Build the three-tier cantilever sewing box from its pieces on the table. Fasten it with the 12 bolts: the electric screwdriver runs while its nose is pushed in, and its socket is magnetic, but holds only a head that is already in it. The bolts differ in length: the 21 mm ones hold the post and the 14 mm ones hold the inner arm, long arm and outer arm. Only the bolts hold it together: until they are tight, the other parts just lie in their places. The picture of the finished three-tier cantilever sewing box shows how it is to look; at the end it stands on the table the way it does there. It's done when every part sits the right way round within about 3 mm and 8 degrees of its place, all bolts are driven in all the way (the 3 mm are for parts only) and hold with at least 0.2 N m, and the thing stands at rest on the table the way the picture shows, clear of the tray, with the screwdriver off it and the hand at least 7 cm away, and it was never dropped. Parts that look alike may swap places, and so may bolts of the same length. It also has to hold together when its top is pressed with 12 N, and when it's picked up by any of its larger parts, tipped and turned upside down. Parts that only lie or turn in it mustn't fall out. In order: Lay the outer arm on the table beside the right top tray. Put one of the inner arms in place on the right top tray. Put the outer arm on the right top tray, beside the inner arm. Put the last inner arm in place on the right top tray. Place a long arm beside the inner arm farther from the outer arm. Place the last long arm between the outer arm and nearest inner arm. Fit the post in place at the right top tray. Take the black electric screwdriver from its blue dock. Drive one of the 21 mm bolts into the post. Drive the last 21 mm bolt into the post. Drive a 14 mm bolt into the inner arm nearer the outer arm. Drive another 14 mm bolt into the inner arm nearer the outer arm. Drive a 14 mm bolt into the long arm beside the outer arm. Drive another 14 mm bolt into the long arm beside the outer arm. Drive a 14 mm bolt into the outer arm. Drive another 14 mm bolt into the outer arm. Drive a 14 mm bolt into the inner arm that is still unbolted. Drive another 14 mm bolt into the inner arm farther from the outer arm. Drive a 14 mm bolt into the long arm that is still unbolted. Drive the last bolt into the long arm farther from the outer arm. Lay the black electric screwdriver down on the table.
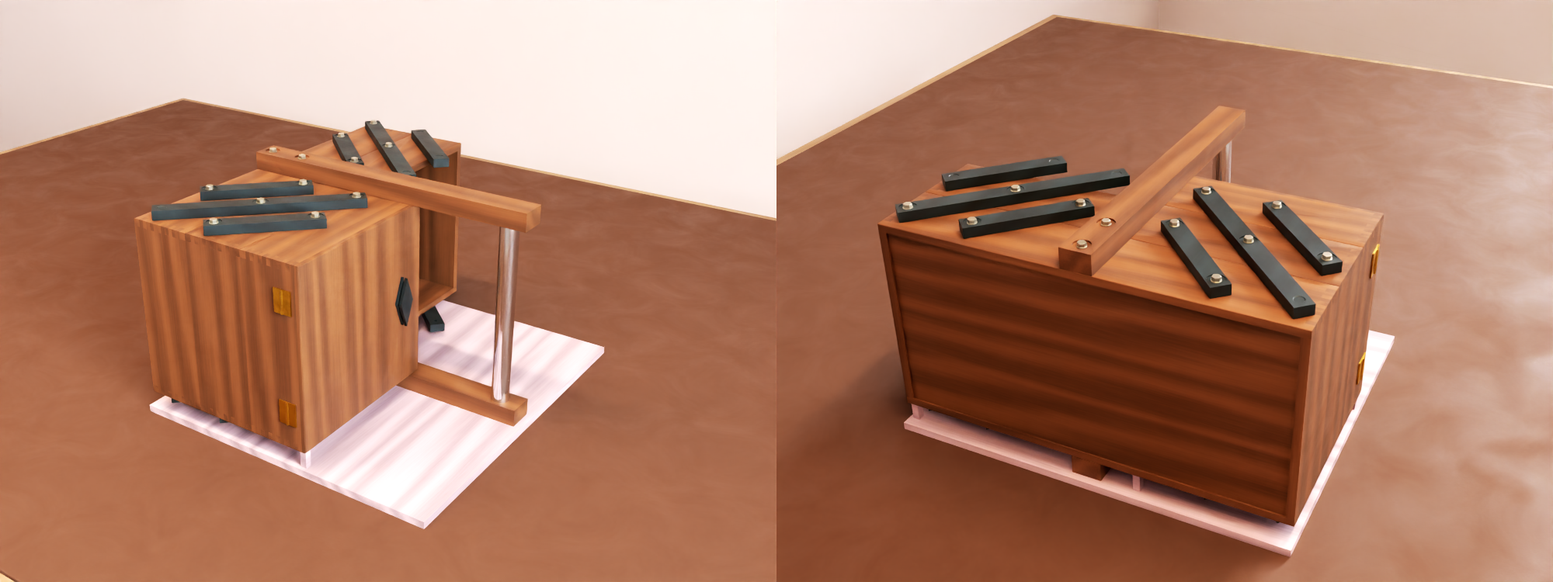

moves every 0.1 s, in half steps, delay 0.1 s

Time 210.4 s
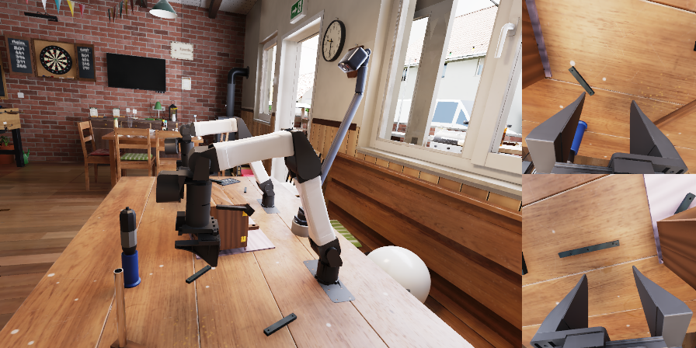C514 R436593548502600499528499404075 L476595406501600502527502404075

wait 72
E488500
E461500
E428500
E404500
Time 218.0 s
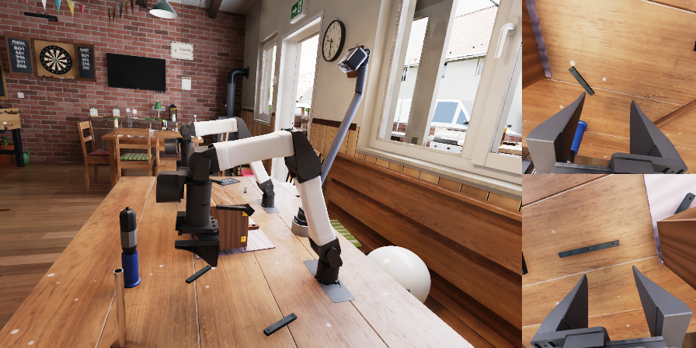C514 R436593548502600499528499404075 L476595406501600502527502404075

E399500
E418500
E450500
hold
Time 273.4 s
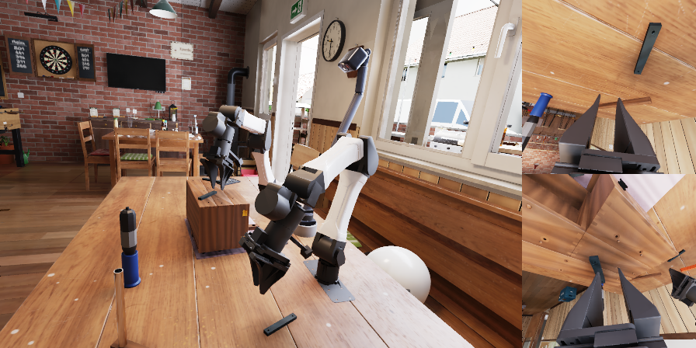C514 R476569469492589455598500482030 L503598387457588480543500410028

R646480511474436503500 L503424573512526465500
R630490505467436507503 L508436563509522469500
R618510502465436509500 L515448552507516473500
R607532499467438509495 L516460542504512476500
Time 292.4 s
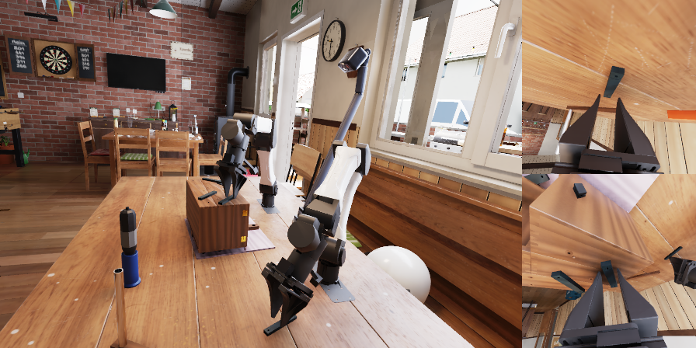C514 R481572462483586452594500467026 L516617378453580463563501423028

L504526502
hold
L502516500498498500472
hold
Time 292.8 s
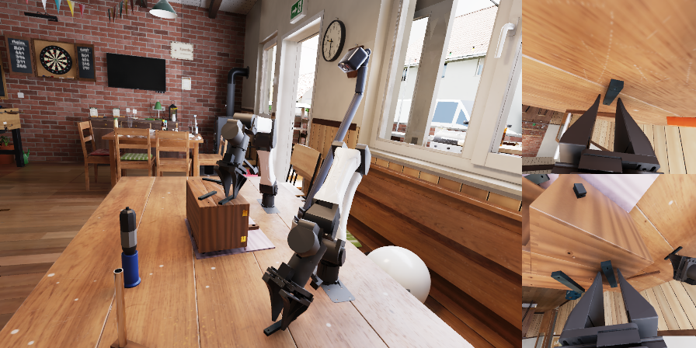C514 R481572462483586452594500467026 L517619378454580463564501423028

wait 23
R500498500 L504506502
R502494502504498498500 L502480496500498500500
R504486504506496497500 L501452492498496500500
R501474508508492499500 L499432494
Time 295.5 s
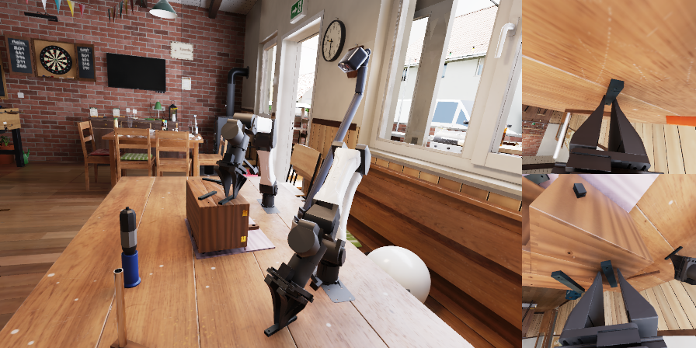C514 R481572462483586452594500467026 L517619378454580462564500423013

R496464516510484505500 L489412493498500500500
R491460547513464513500 L469406493500504500500
R488456575518446524500 L447414503505510494500
R481460593519432532500 L422422516507518493500
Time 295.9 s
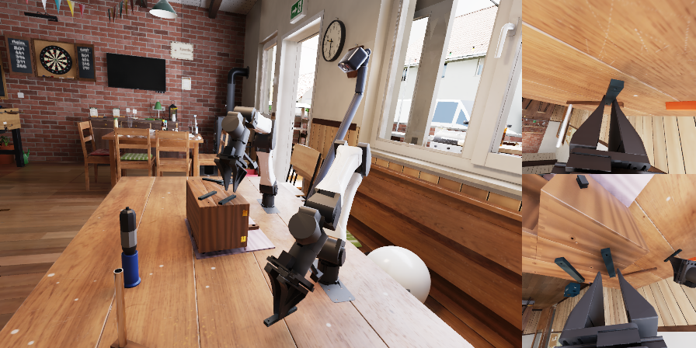C514 R480566463483586451596503473026 L514608376452578460563499422013

R476450604514424540500 L403428524509522491500
R477446610510418543500 L392432531507524493500
R477450606507414547500 L386436537505522492500
R478458596507414549500 L387440543505522494500
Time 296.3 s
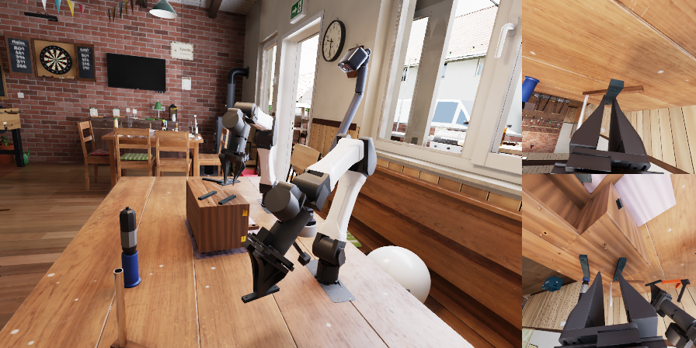C514 R477562476484587454598519502026 L499597378448579468551500414013

R479468584505412551500 L389444549503522494500
R478474574505414553500 L392448556503522492500
R479478570503414555500 L394450560503522492500
R481478570502416559500 L393452566503522492500
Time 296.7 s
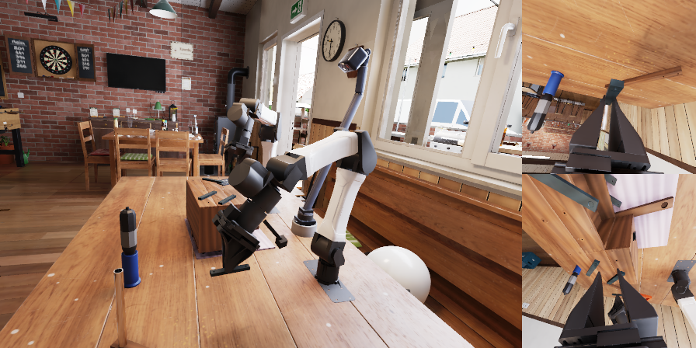C514 R476558491483586452586536536026 L481588385444579477538500408013

R483478571500420560500 L396454572503520494500
R485480569500424562500 L403460583501520494500
R488482563498430560500 L410464594501520494500
R489484553498440556500 L415466604501520492500
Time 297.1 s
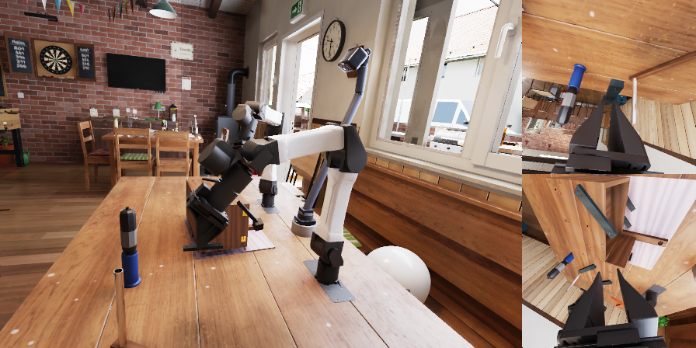C514 R474557503479583448559553561026 L465580396441579485525500403013

R490488541499450548500 L418468612501520492500
R491490529498460540500 L424468617501518492500
R492494517499470530500 L432472620499518494500
R495498512498478522500 L443476623499518494500
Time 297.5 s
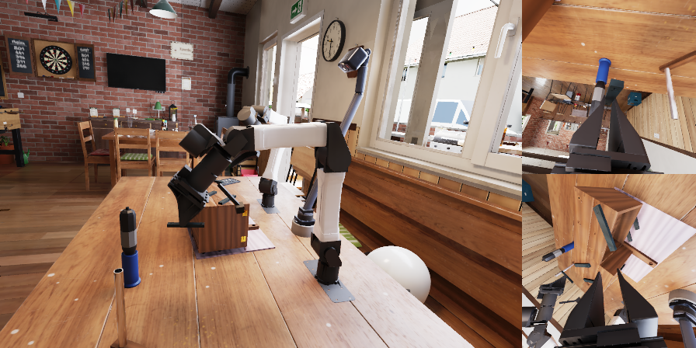C514 R474555512473578444534562570026 L451574413439579493512500401013

R497500506498484516500 L451482628499518494500
L461486629499518492500
L467488629499518492500
L475490630499516494500
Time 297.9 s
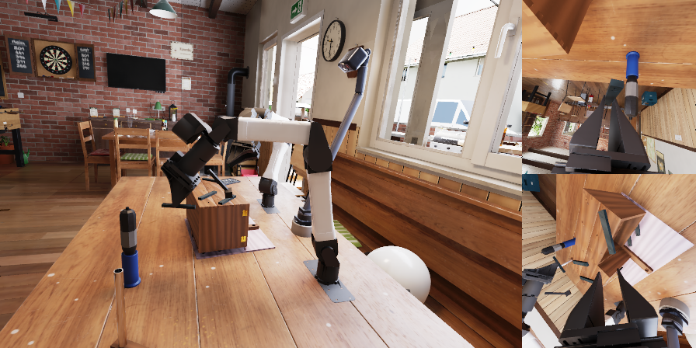C514 R474555514472577442525564573026 L442570432439579500499500400013

R496500496 L483490633497516494500
L490490636497518494500
L496492638497518494500
L504494637497518494500
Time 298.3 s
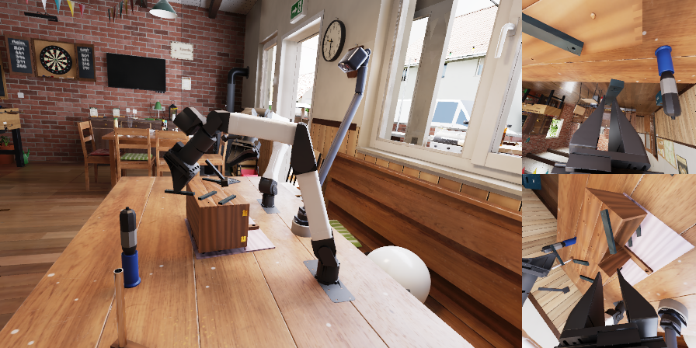C514 R473555513472576442524564573026 L438566452439579508487500401013

L515498636497518494500
L525504635497518494500
L533506634496518496500
L539514637496518496500
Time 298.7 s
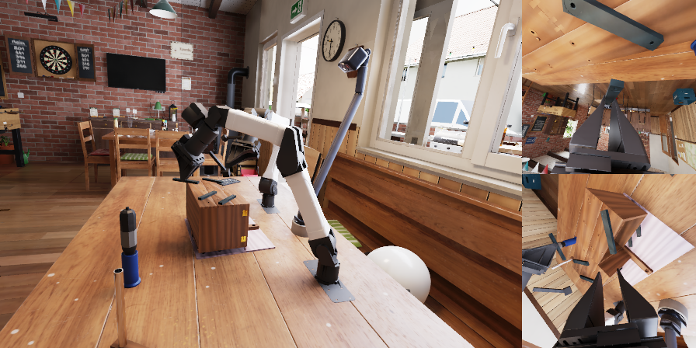C514 R473555513472576442524564573026 L439563473439578515475500403013

L539514631498516498500
L534508606502512502500
L525506573503508506500
L514510538
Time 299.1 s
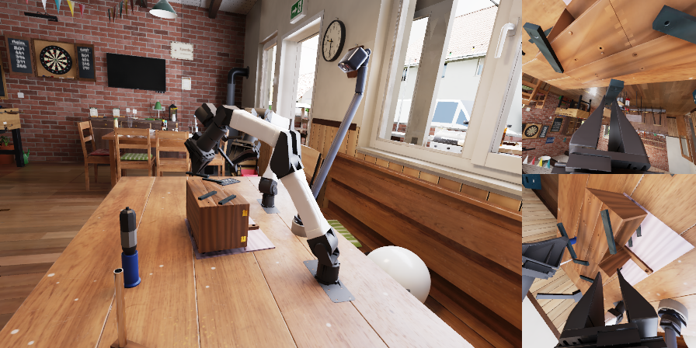C514 R473555513472576442524564573026 L445563493441577523464501407013

L503518514
L496510500
L492490497
L492476497507496513500
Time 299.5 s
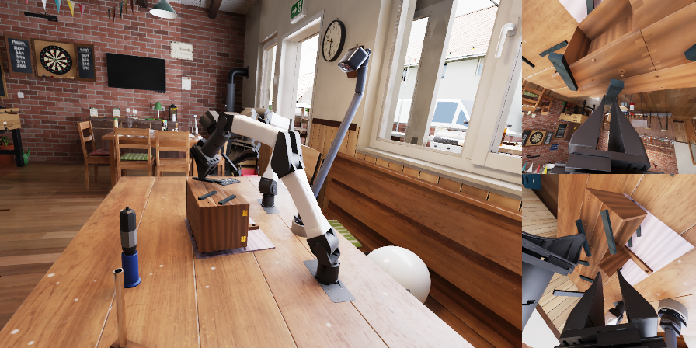C514 R473555513472576442524564573026 L447571496444580522463500407013

L494474497
hold
L496474498
hold
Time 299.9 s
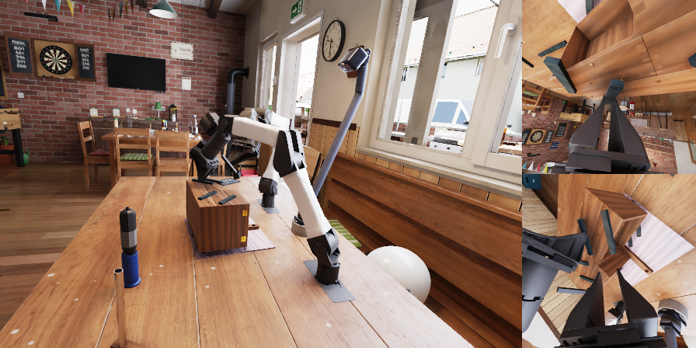C514 R473555513472576442524564573026 L447571496443579523463500407013

hold
hold
hold
hold
hold
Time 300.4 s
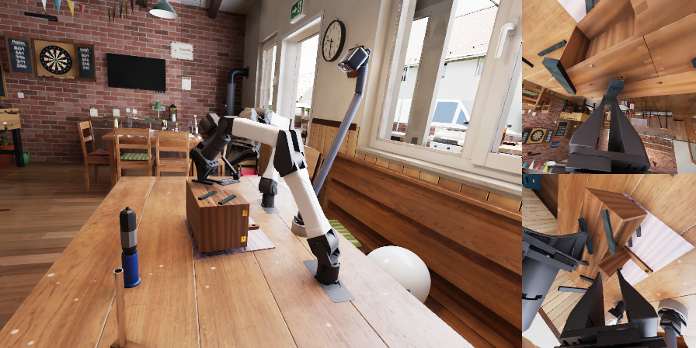C514 R473555513472576442524564573026 L446572496443579523463500407013

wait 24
L499472494
L499476490503496506500
L502480484502498504500
L502480482502498502500
L500478482
L500476482
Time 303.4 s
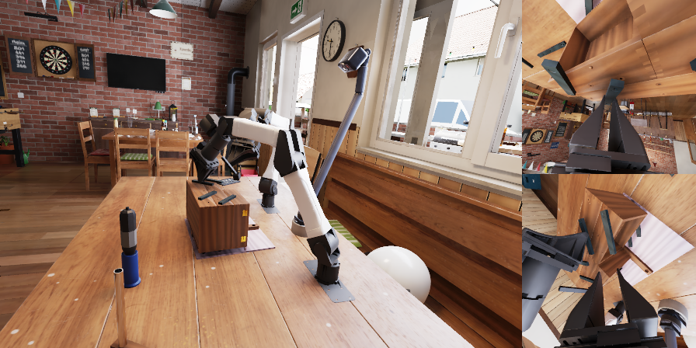C514 R473555513472576442524564573026 L446572496443579523463500407013

hold
L503476488502498504500
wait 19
L505474492
L502468496503500506500
L500478500
L496504502500500500500
L494520503498500498500
L494526503496500496500
L494530503
L496538502495500493500
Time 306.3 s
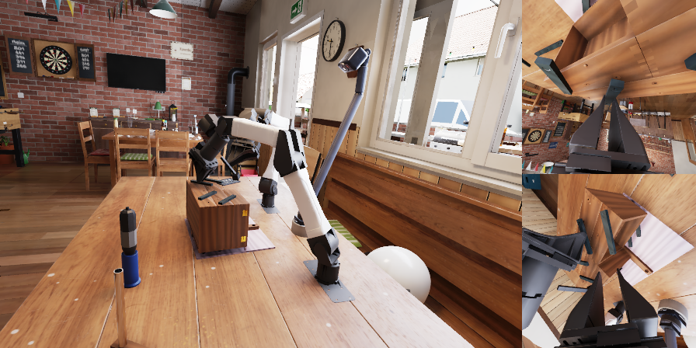C514 R473555513472576442524564573026 L446573495443579522464500407013

L498542502495500491500
hold
L500532500497500494514
L500514500498500498500
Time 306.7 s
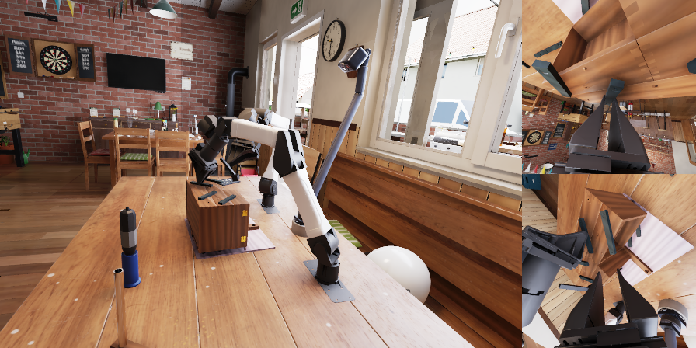C514 R473555513472576442524564573026 L446574495444580522464500407017

L500502500500500500500
L500498500
L498496500500500502500
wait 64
R492502503500504500504 L500496500500500500500
R478508518505514494500 L504494498496500496500
R458522534509528489500 L506490499
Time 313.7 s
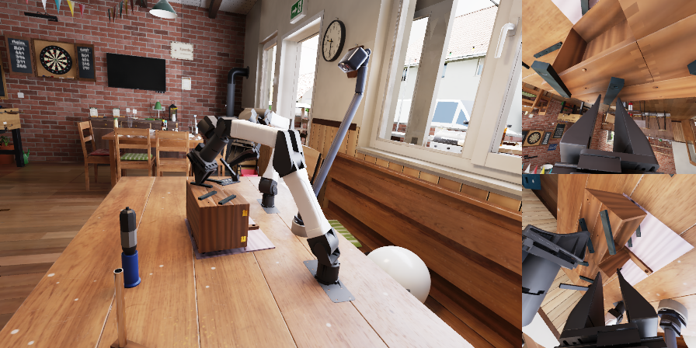C514 R473555514472577442524564573030 L446574495444580522464500407027

R439538550516542481497 L504480498497500494500
R427554563519552476500 L506468482496500496500
R422558573521558472500 L511450455496500496500
R422560581521562472500 L518456417495498491500
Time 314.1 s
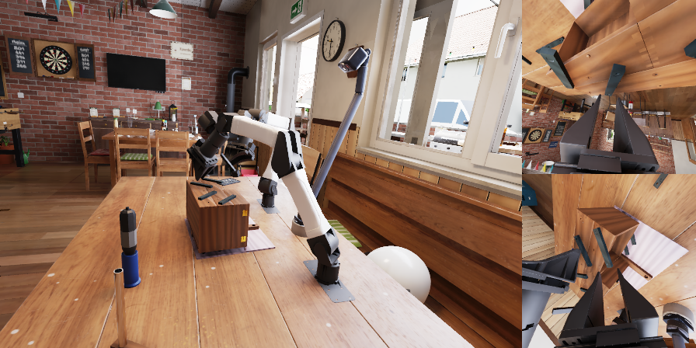C514 R465561519469582452541557572027 L445568495442579523464500407027

R423562587521562470500 L520478379491494485500
R425566589519562470500 L519492351490488483500
R431572592519560470500 L520490337491486485500
R435582592519558470500 L530486340493486489500
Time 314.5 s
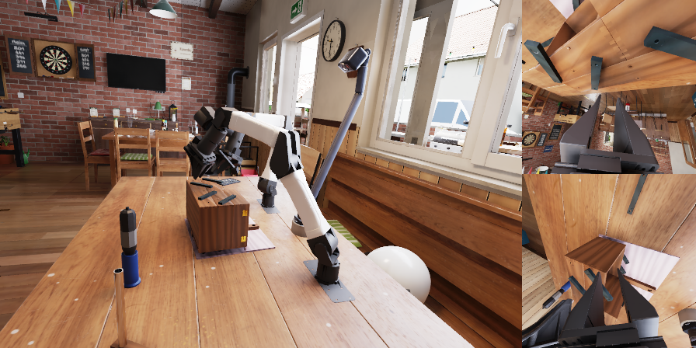C514 R453572530470590469566543562027 L445567481446583517469498405027

R441596589519554468500 L537480353497488492500
R447610585519552468500 L546484360499490492500
R452618580519548468500 L550490364499490490500
R459622572517542470500 L558498367499488490500
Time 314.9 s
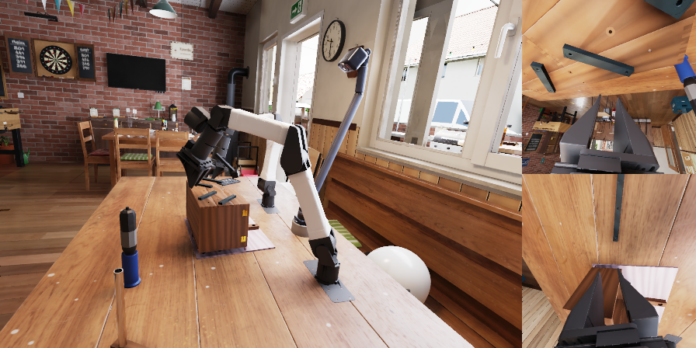C514 R445586543480597485585525546027 L449567458450586508478497402027

R468628563517536472500 L565506370501488490500
R477626552515530473500 L577510375501488488500
R486618539512522479500 L584508380501488490500
R491598525509514487500 L588506386503486492500
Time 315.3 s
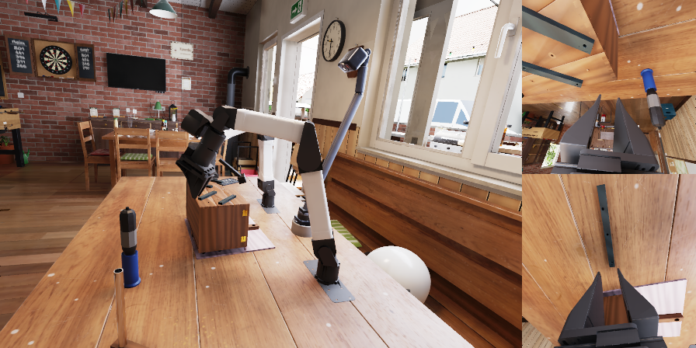C514 R441602551494600494594508533027 L458570438457590503487497401027

R494576516 L595510391503486492500
R497558512504506498500 L603516398503484492500
R499544510 L606522404505484492500
R499536510 L609526410505484492500
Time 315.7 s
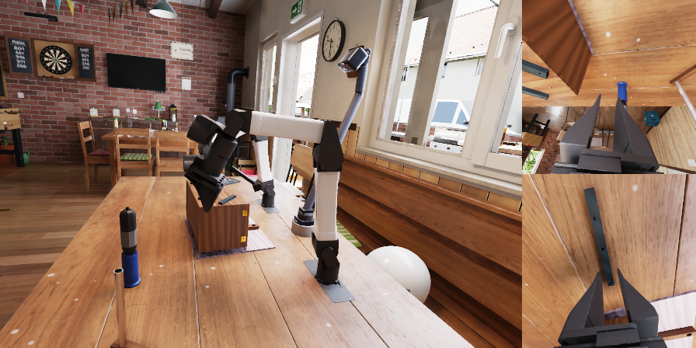C514 R441612553498600497595503530027 L471573421462592498498497400027

L613528417505482494500
R499520510502506498500 L610528427505482494500
L602528440504484496500
L587524454504486498500
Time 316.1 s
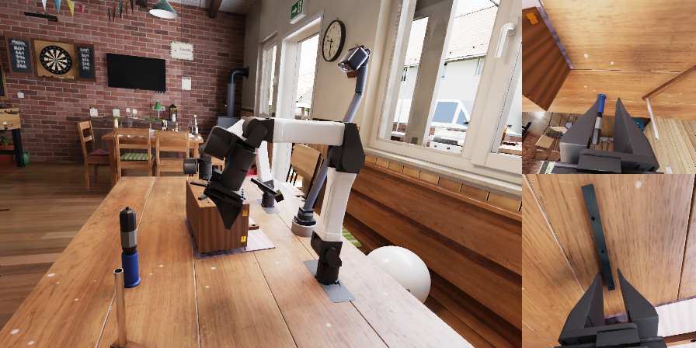C514 R441614553498600497595503530027 L488577408468595495511498401027

L567520471504490500500
L548516483504494500500
L533512489504496502500
L523510494
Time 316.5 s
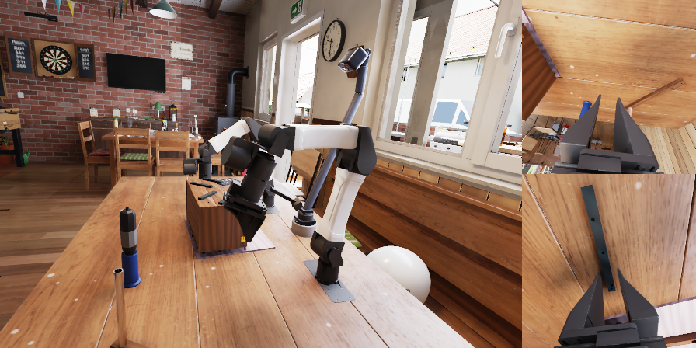C514 R441615553498600497595503530027 L498580403470595493519499402027

L514506497502500502500
hold
hold
hold
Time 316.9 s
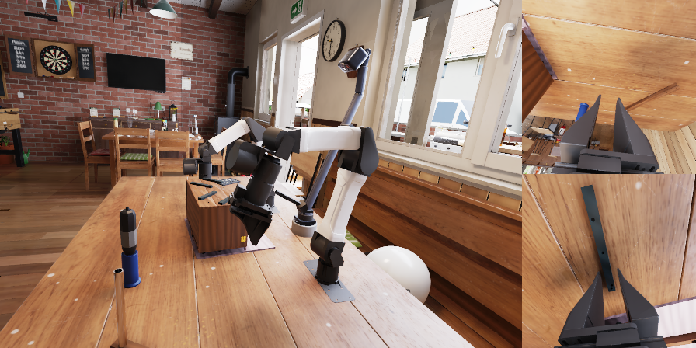C514 R441615553498600497595503530027 L500581402471595494520500402027

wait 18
R499518506
R497528506500506498500
R495536506
R495542508
R499542508500506498500
R499538508
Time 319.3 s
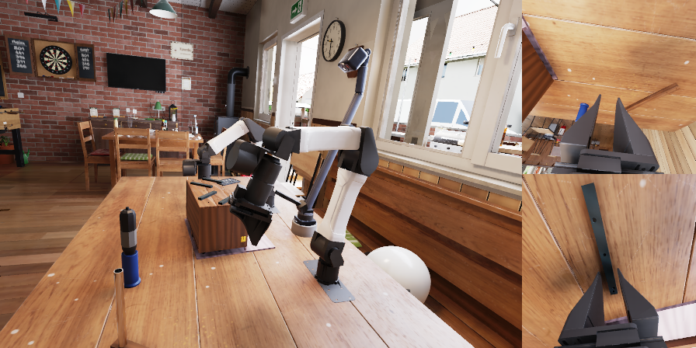C514 R440618554498600497596503529027 L500581402471595494520500402027

R501530508
hold
hold
R503520506500506498472
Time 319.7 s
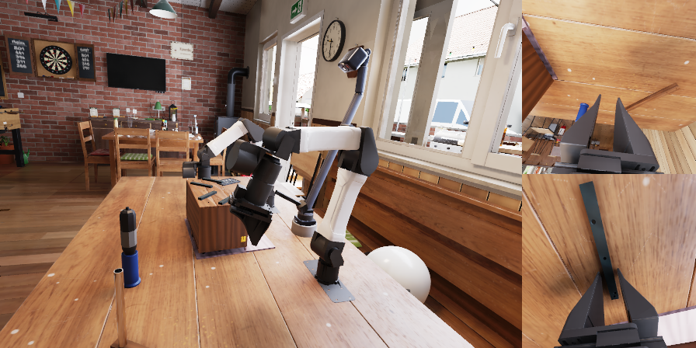C514 R440619554498600497596503529027 L500581402471595494520500402027

hold
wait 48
R503498506500504498500
R499462506500504502500
R496436504498508504500
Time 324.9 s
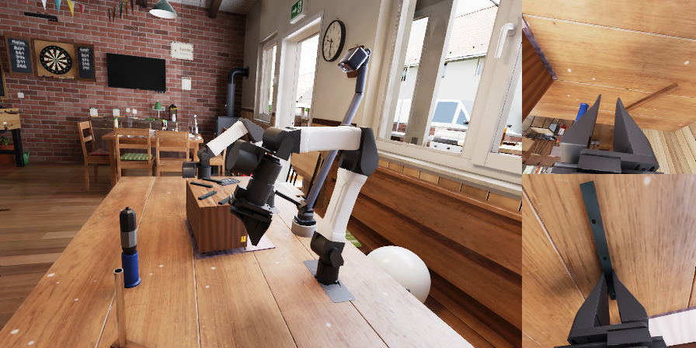C514 R439619554497600496596504528012 L501581402471595494520500402027

R494414497493514507500
R481400484484526520500
R473402469472544535500
R468410459459558544500
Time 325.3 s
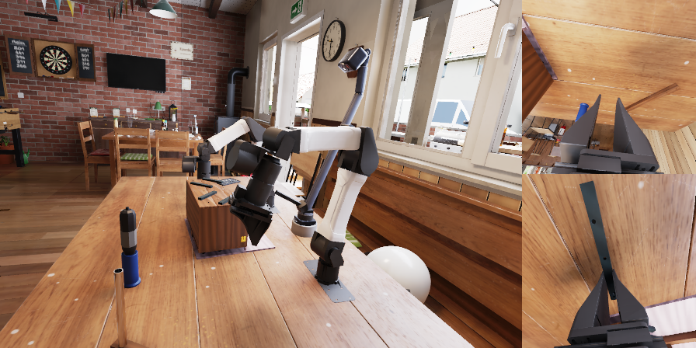C514 R438609553492599493597510522012 L501581402471595494520500402027

R461416452451566549500
R453420445440568552500
R453420443435566552500
R454412439429562551500
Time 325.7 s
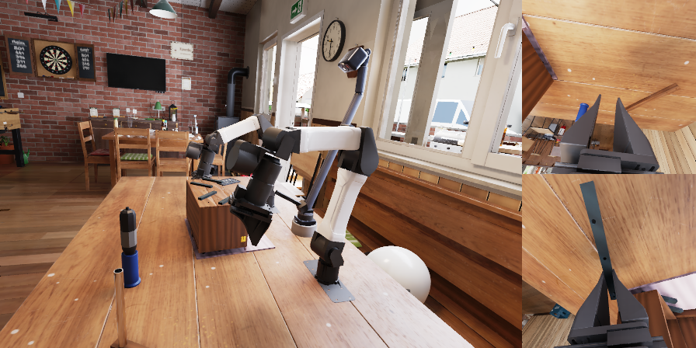C514 R433598548467592480594532492012 L501581402471595494520500402027

R454402435423558549500
R459390430419552548500
R465382426415546546500
R474376423411540541500
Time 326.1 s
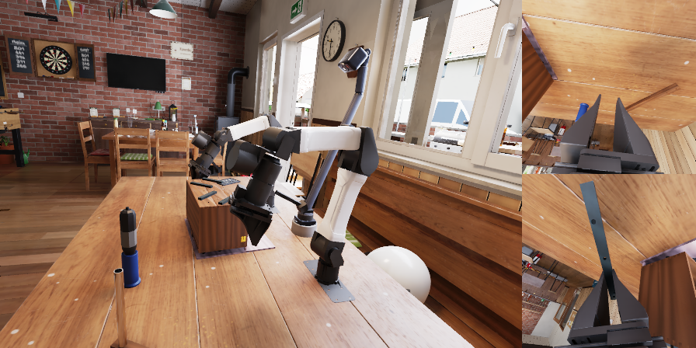C514 R429586541442574465580543459012 L501581402471595494520500402027

R482372422410532539500
R490366423406526535500 L492492515508504505500
R497364425404520531500 L482478538519504508500
R509362427403512526500 L471460567531508511500
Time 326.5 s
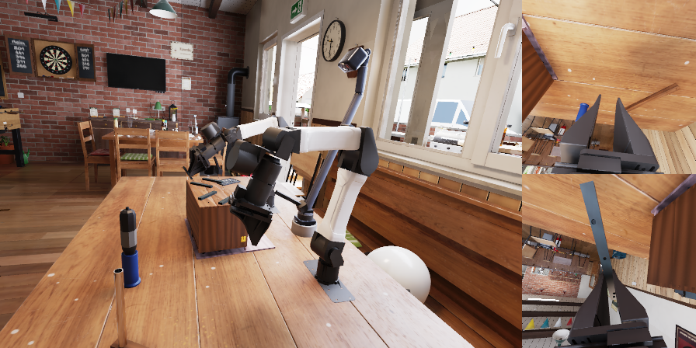C514 R427570533426547452566536433012 L500581403470595495520501402027

R519360428403506524500 L462438595542514518500
R529360429401498520500 L458420618550518521500
R539360432402492516500 L462412635556522522500
R549362433400484512500 L470408642560524520500
